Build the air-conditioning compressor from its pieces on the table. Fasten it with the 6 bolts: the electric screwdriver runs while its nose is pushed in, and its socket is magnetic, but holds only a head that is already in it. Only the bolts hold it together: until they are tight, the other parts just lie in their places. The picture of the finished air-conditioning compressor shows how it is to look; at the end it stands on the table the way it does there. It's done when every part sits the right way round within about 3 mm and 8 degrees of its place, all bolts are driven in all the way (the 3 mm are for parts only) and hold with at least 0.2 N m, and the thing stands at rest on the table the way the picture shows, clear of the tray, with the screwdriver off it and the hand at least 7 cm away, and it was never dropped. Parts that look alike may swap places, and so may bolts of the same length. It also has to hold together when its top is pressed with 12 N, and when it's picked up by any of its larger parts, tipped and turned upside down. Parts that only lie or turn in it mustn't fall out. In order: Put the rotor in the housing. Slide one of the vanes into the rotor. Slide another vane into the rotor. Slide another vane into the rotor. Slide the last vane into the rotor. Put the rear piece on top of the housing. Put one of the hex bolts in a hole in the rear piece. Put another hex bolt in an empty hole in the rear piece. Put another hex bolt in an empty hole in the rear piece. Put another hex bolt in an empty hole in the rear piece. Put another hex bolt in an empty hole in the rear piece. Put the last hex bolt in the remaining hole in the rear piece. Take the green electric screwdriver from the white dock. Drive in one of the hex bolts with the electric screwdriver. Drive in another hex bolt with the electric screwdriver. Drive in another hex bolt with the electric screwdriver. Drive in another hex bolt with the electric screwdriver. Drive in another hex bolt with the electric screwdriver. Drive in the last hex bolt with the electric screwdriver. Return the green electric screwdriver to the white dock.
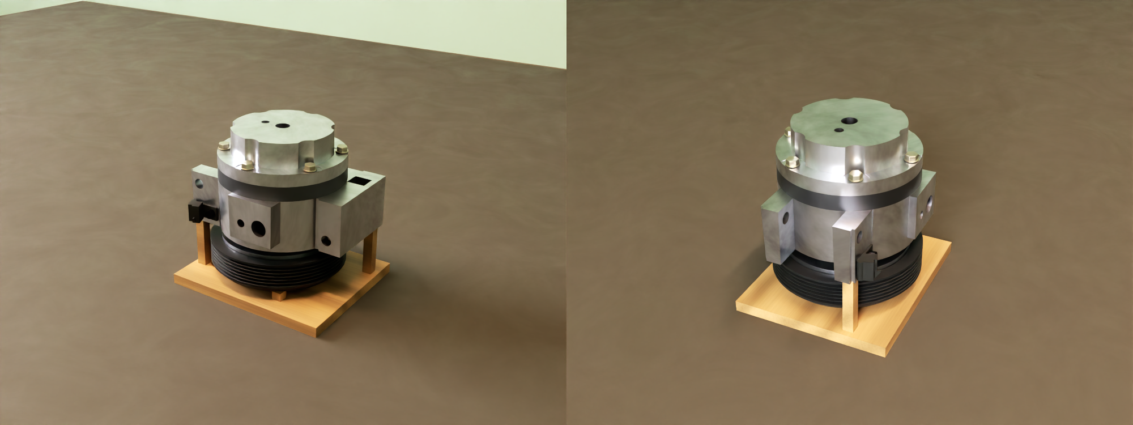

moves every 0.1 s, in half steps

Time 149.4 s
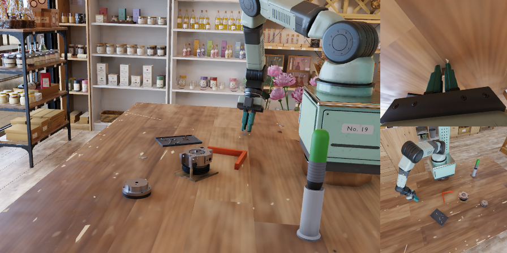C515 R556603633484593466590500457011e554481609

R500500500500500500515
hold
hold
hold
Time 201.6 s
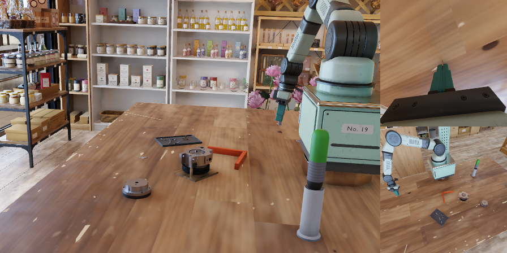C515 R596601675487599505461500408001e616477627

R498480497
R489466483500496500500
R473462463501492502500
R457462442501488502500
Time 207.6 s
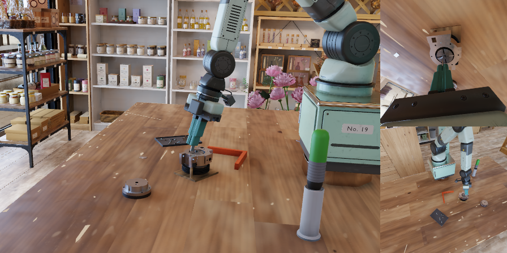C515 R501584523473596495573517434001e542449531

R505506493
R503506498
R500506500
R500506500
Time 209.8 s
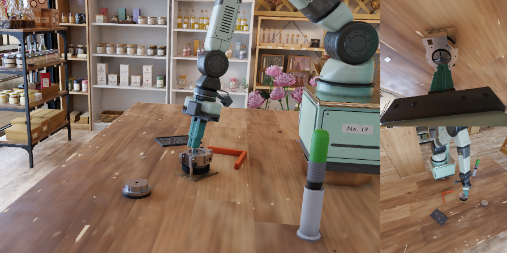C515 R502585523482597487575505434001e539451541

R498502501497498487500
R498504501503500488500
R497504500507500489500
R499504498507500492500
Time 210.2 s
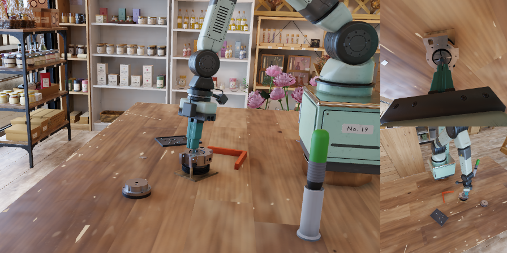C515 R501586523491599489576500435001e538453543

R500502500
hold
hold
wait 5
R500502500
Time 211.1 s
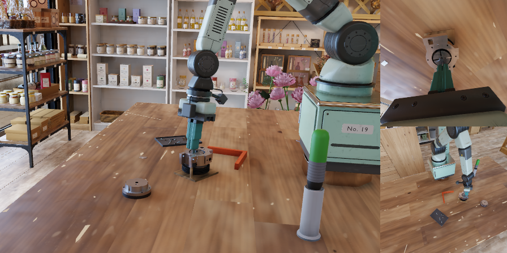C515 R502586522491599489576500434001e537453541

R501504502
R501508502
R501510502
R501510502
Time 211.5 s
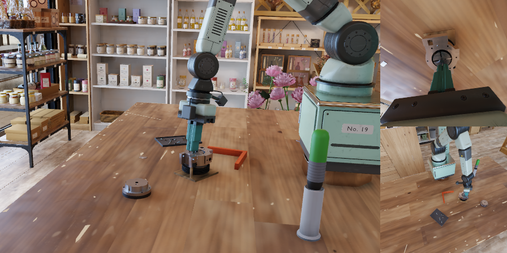C515 R501588523491599489576500434001e537454541

R501508502
R501508502
R501506502
R500504500
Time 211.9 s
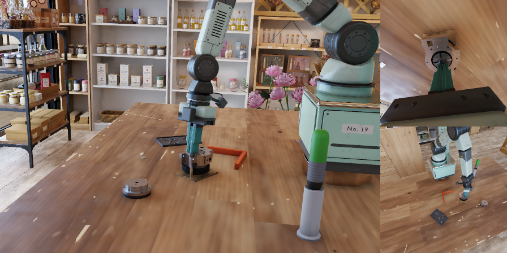C515 R501589523491599489576500435001e536455541

hold
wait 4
R501500502500500500514
R501500502500500500509
hold
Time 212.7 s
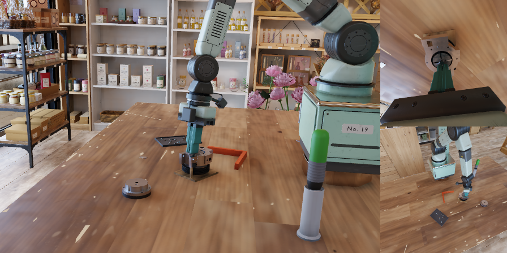C515 R502589523491599489576500434003e536456541

hold
hold
hold
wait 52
R500496500
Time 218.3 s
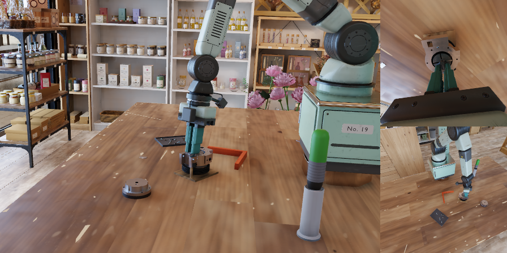C515 R502589523491599489576500434009e536455541

R501482504502502499500
R508472514503506498504
R525472541509518493500
R539480569514530486509
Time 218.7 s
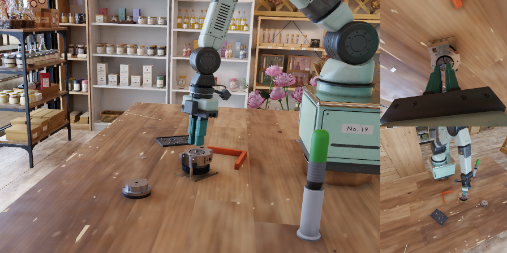C515 R505584529494600495569500428018e539451541

R547486585515536480500
R551488594515540478504e512488516
R561488600516542475500
R565488596515542473503
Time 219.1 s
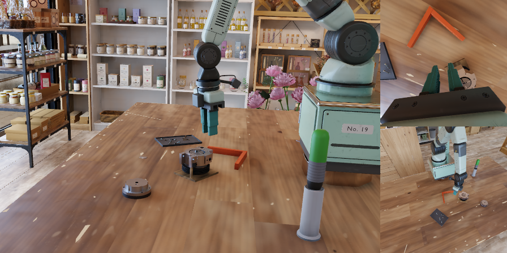C515 R515582546508600504549500413022e542448543

R567490595512544473500
R565492592509544473500
R568494596508544471500
R571496594506542469500
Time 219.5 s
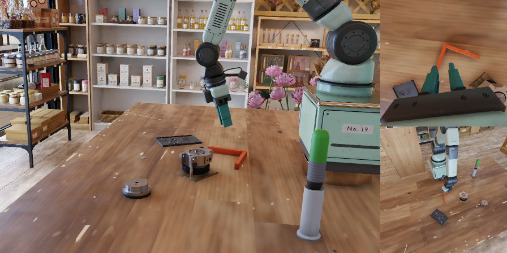C515 R531579569533594504514500401025e542449551

R575496589502542470500
R580496582501542472505
R581496581499542470500
R581500577496542470500
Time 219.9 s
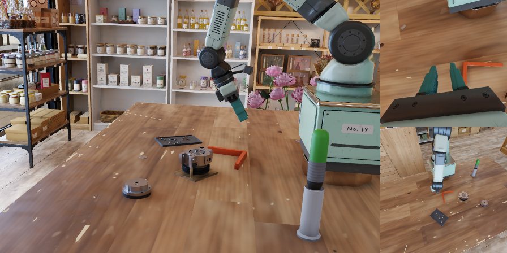C515 R548579587552585491483500402030e541454564

R581504574493542472500
R582508568492542473500
R584512564489544473500
R588518560486546473500
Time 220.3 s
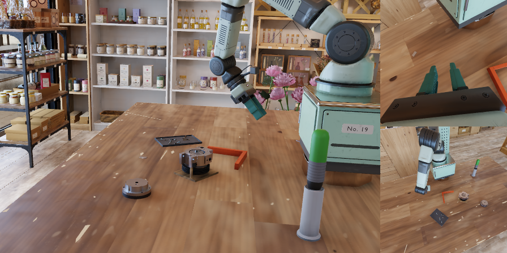C515 R565581601561572466452500412030e542464583

R585520550485544474503
R587524543483544475500
R587530536480542478500
R590538534478544479494
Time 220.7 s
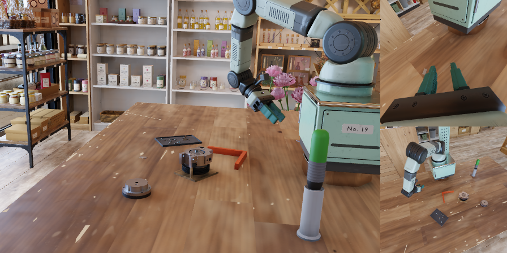C515 R584586610557555438427500432033e548480604

R592540529478544482500
R587540526478540485500
R571540523483532488500
R552540518487522493500
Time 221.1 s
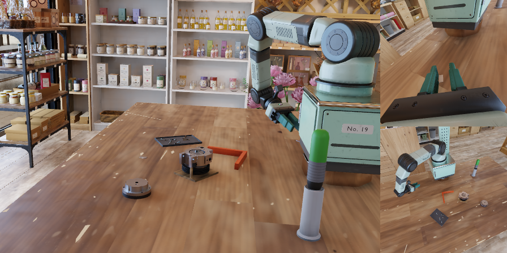C515 R600595615542539418411500455027e563501621

R525536509493510498500
R508530501
R499516498502500499500
hold
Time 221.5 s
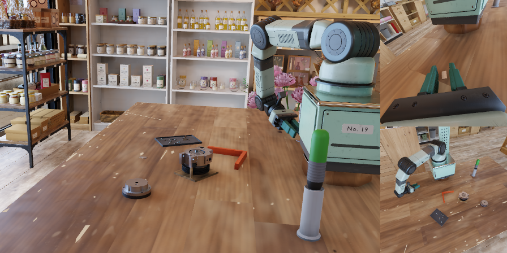C515 R602600616540537416410500457027e568509624

R498500501
hold
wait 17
R501502502500500500503
R501504502
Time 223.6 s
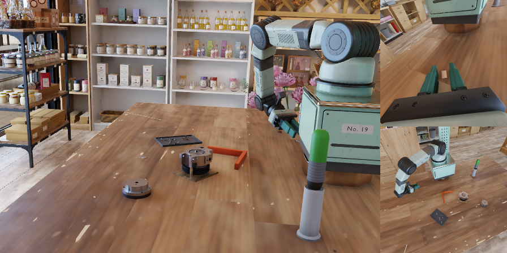C515 R602600616540537416410500457027e567509624

R503508500500500500495
R501510502
R501508502500500500492
R501508502
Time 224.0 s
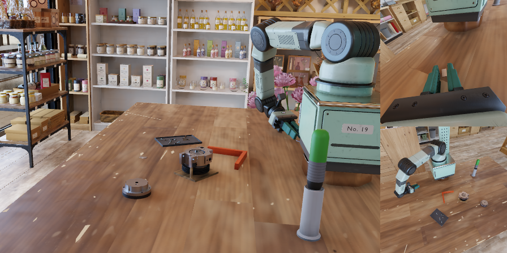C515 R603601616540537416410500457020e568510624

R503508500
hold
R500504500
R500504500
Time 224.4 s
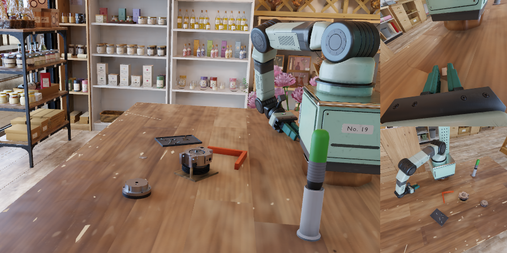C515 R603603616540537416410500457020e568511624

R500504500
R502504499
R500500500
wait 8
R502500499
R502502499500500500497
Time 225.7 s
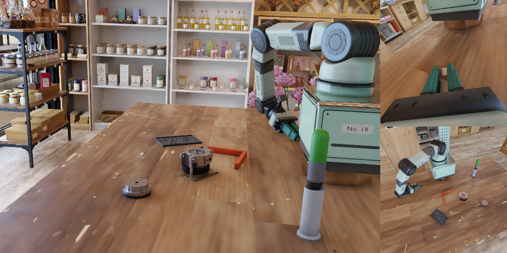C515 R603603616540537416410500457020e568512624

hold
R500502500500500500497
hold
R500502500500500500497
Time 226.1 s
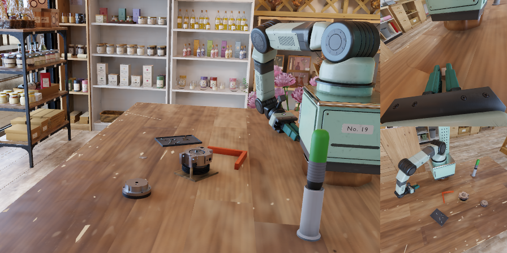C515 R603603616540537416410500457014e568512624

hold
R502502499501500502497
hold
hold
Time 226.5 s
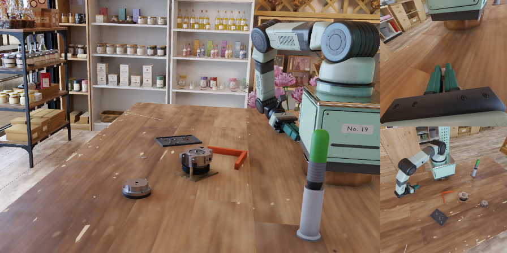C515 R603603616540537416410500457011e568512624

hold
hold
hold
hold
hold
hold
hold
hold
Re515496506
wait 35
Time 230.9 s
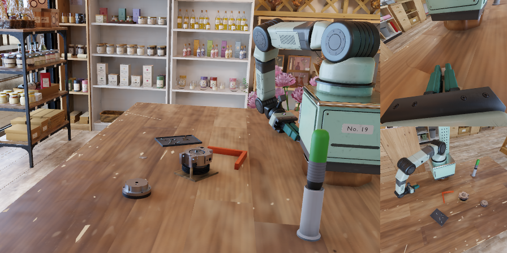C515 R603603616539537416410500457011e570511625

R500498500503500500500
R498490504507500502500
R493482508515500506500
R490478510523498510500
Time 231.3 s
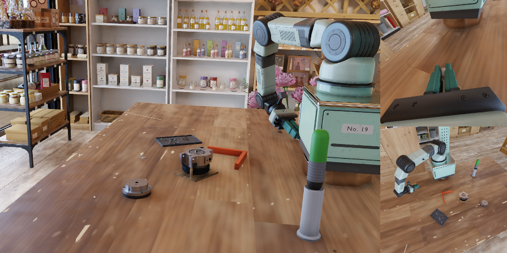C515 R602601617539543418410500457011e570506625

R487478513528498513500
R487476516532500515500
R485476517534500517500
R484480518536500517500
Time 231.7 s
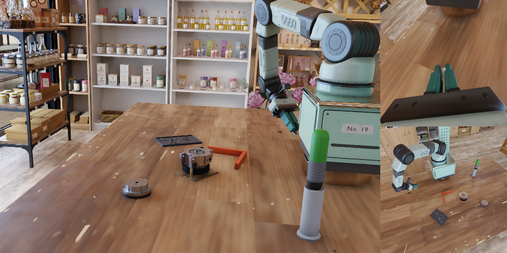C515 R599596620532567433410500457011e569488621

R484486518535500516500
R485490517534500517500
R487494516534500517500
R486496518535500516500
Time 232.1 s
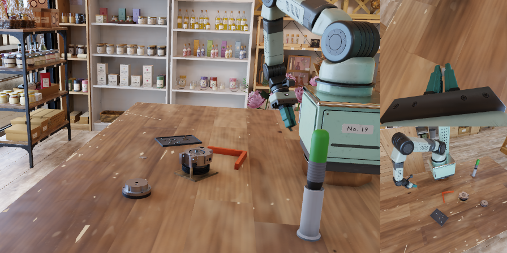C515 R596594624523585452410500457011e571473617

R486498518535500516500
R485498517535500518500
R485500517535500518500
R485500517535500516500
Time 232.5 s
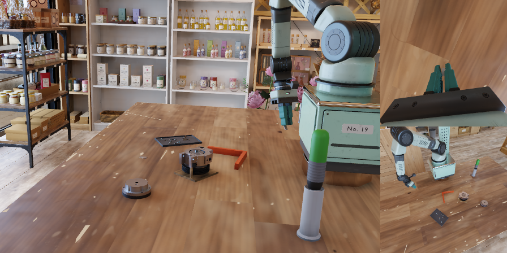C515 R593594628512596476410500457011e577463613

R485502517535500516500
R485504517534500517500
R485510517534500517500
R487516516534500517500
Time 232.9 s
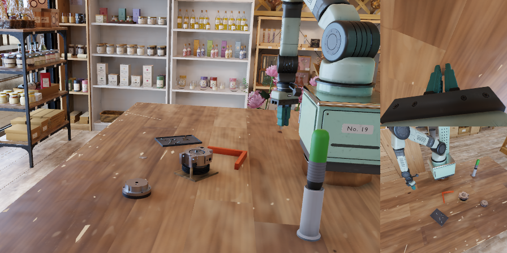C515 R589596631500600501410500457011e588457613

R488520517536500517500
R488522520536500517500
R486522518532500515500
R486522514527500515500
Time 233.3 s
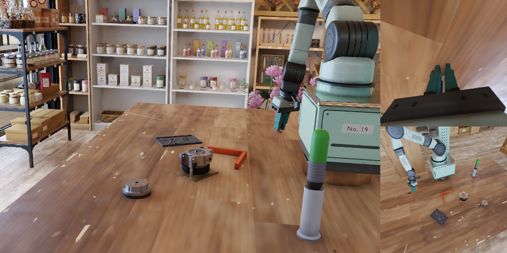C515 R587600634490597523410501457011e608463620

R489518509521500511500
R492512506516500508500
hold
R498502501502500503500
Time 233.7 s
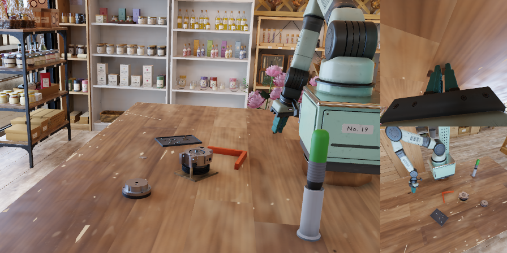C515 R585602636484593534410501457011e615469623

hold
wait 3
R500500500500500500496
R500500500500500500509
hold
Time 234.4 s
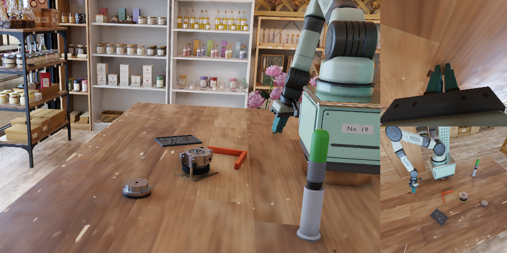C515 R585602636484593534410500457011e616469623

R500502500
R500504500
R500504500500500500509
R500504500
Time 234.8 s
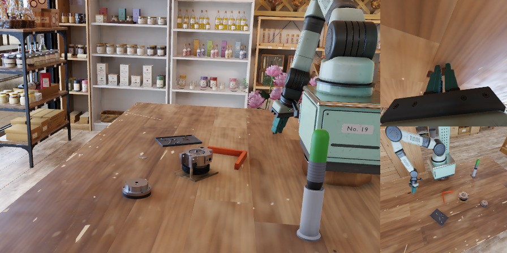C515 R585603636484593534410500457012e616470623

R500500500
R500500500500500500509
hold
R500500500
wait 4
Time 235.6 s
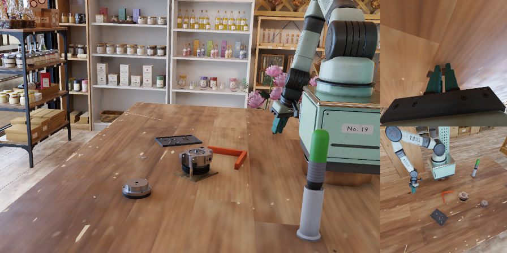C515 R585603636484593534410500457012e616470624

R500500500500500500514
hold
hold
hold
hold
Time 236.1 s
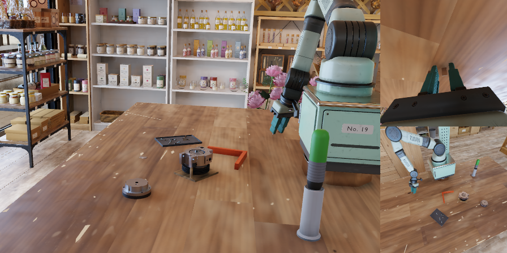C515 R585603636484593534410500457026e616470624

hold
R500500500499504498500
R500498500499508498500
R498498501499516498500
R500498503496524498500
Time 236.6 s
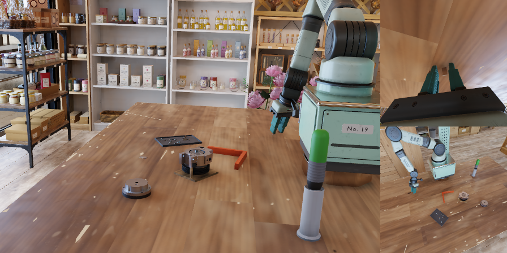C515 R585603636487593534407500462026e614469623

R498498504496530498500
R495498504494534499500
R495498504494536499500
R497498502494538499500
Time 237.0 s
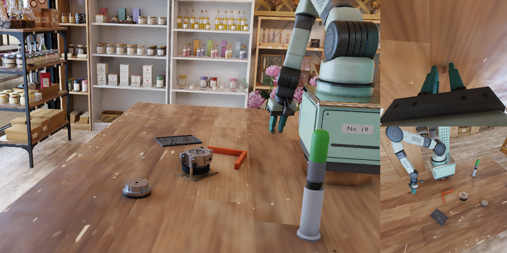C515 R584602637495594533401500486026e607468623

R497498502494538499500
R495498504494538499500e469494494
R498498504493538501500
R500498503493538501500
